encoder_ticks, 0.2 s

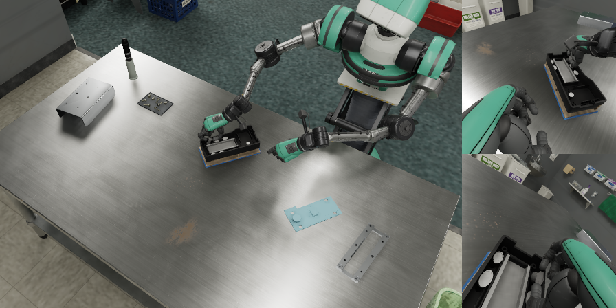R joints 50 53 -42 82 16 -67 70, 639 -458 57, 18 -16 -97, 71 -66 24, 13, tips 17 27 107, 18 66 107, 7 43 74, -10 40 66, -22 39 60. L joints 68 -2 -48 59 66 -67 22, 564 -168 123, -43 -43 -79, -82 55 15, 16, tips 17 -25 107, 17 -69 108, 6 -43 74, -9 -40 66, -22 -39 60. Torso joints 210. Base. Camera 1529 248 1349, -53 -35 -77, -55 83 -1
2617,2651,1565,2984,2231,1283,2842,13,17,27,107,18,66,107,7,43,74,-10,40,66,-22,39,60,2825,2027,1496,2718,2800,1281,2294,16,17,-25,107,17,-69,108,6,-43,74,-9,-40,66,-22,-39,60,210,0,0,2048

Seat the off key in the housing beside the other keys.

2619,2651,1566,2980,2234,1284,2838,11,17,29,106,17,67,108,7,43,73,-10,40,66,-21,39,60,2826,2026,1496,2716,2800,1281,2293,16,17,-25,107,17,-68,108,6,-43,74,-10,-40,66,-21,-39,60,210,0,0,2048
